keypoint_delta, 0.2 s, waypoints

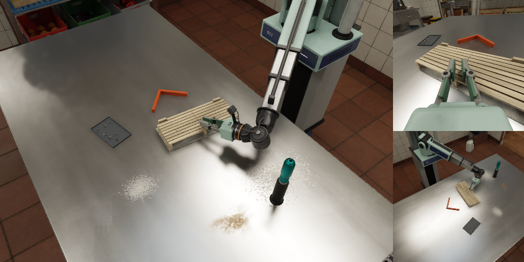R 31 916 856, -85 16 50, 51 5 86, 13. Base. Camera 987, 0 75 66, 100 0 0

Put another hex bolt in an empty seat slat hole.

R496481499500500501500500501
